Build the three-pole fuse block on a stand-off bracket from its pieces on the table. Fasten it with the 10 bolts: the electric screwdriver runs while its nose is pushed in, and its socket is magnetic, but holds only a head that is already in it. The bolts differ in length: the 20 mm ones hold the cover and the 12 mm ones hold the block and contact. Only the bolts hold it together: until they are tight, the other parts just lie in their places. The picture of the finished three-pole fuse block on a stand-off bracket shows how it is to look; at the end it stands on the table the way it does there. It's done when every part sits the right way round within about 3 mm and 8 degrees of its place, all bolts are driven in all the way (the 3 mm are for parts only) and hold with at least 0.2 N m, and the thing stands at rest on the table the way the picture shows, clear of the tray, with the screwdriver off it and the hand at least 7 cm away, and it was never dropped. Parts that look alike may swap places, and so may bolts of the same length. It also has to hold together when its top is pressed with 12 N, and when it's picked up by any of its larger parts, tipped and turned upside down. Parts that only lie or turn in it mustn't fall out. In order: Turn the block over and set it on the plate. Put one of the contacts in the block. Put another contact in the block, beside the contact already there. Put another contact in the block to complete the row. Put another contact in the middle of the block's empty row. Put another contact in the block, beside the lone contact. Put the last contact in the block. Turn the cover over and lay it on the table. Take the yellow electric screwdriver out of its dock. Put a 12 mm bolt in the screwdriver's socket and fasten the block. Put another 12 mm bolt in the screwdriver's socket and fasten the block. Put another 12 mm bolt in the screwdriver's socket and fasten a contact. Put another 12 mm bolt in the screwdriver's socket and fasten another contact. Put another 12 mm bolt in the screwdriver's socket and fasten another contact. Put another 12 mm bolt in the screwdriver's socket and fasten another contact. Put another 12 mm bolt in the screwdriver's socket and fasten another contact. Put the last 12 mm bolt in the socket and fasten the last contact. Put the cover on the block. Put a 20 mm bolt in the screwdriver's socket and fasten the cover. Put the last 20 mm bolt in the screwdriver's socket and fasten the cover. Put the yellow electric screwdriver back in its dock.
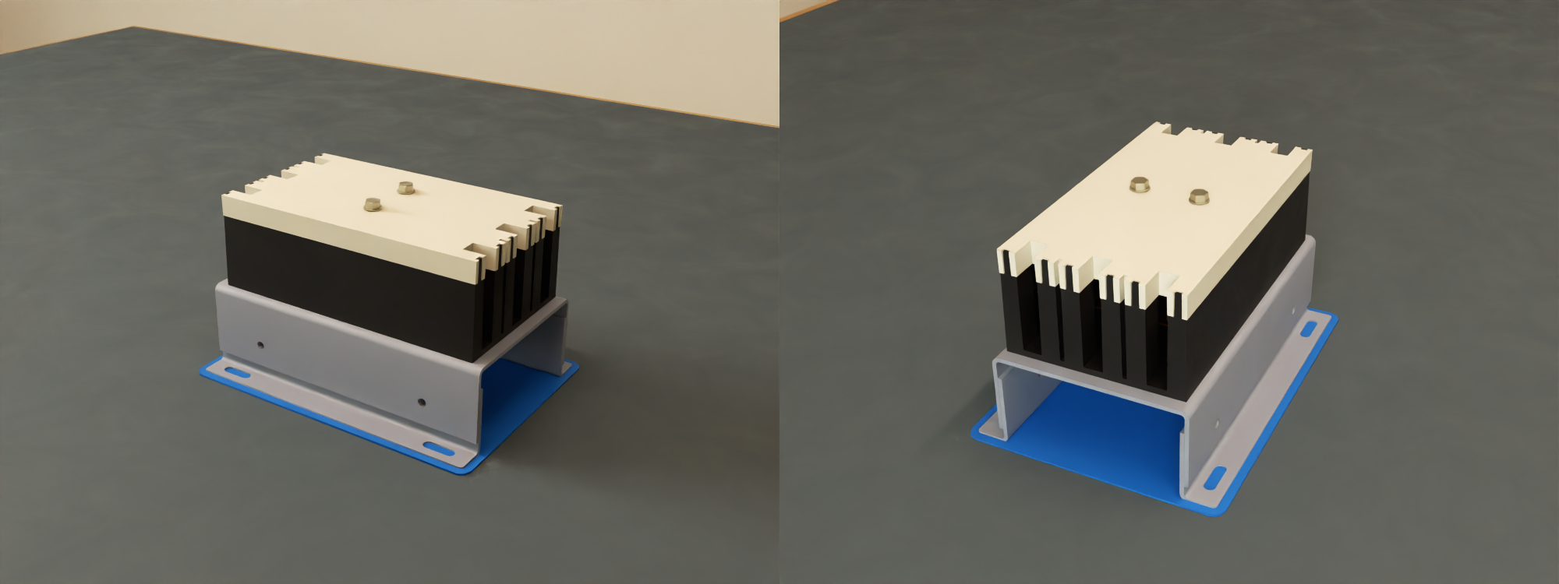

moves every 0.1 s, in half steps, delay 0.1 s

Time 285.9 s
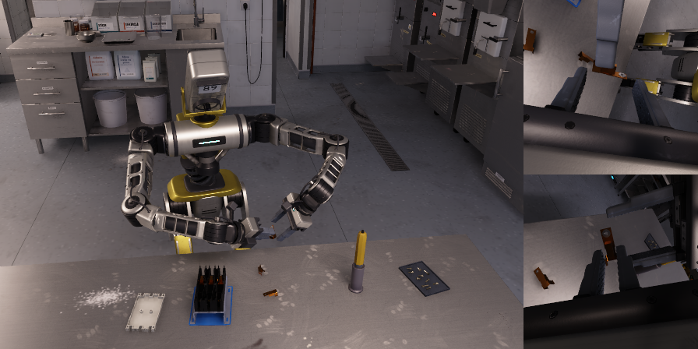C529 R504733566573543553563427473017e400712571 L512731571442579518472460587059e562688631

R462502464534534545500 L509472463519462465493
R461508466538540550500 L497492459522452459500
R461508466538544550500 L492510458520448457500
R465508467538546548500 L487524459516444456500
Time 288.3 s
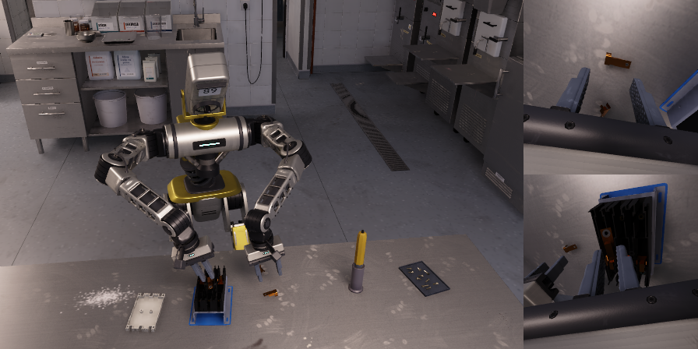C529 R460744525534594505406534497017e388676568 L506757544517598505405518474052e526682604

R496526499
R500514500
hold
hold
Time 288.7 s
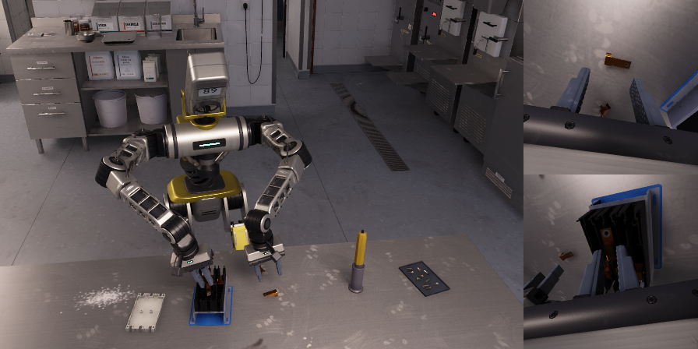C529 R459748525534594506406534498017e388678568 L506757544517598505405518474052e526682604

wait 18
R500502502
R500506502498500500500
R500508502
R500508502498498500500
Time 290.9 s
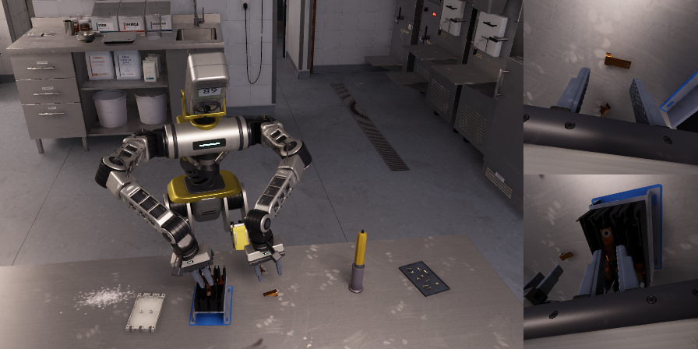C529 R459749525534594505406534498017e387678568 L506757544517598505405518474052e526682604

R500508500
hold
R500504500
R498504500
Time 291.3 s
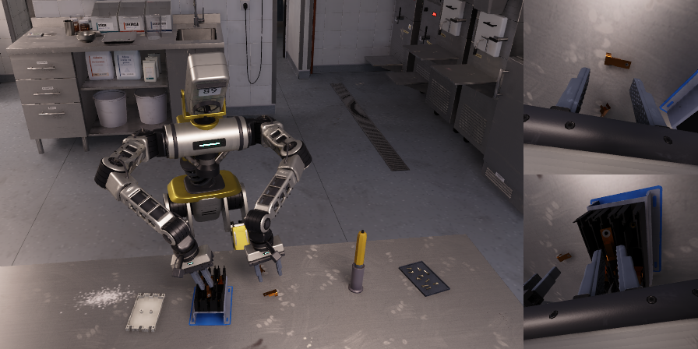C529 R459750525534594505406534497017e387679568 L506757544517598505405518474052e526682604

R498504502500500502500
R498504502
R500504500501500508500
R502506498501500518500
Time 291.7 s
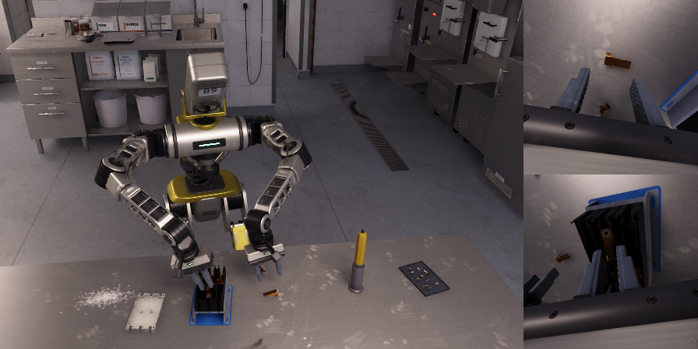C529 R459751526533594504406533497017e389679568 L506757544517598505405518474052e526682604

R504508499499500528500
R504508499498502532500
R504506499498502532500
R504506501499500530500
